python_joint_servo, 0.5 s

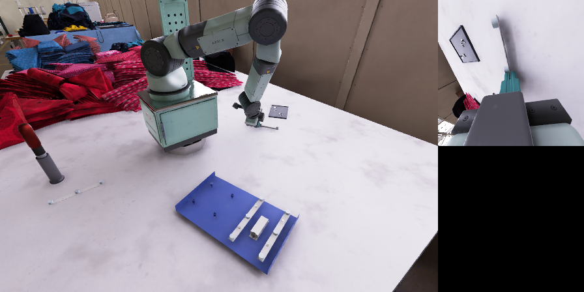R joints -34 67 25 130 -32 -27 42, 90 355 16, -31 53 -79, 40 -68 -61, 1. Camera 772 -308 553, -69 44 -58, 56 83 -3
arm.servo_j([-0.595, 1.176, 0.436, 2.263, -0.552, -0.474, 0.733])
arm.gripper.move(0.001)

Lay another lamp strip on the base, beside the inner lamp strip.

arm.servo_j([-0.595, 1.178, 0.435, 2.262, -0.552, -0.476, 0.732])
arm.gripper.move(0.007)
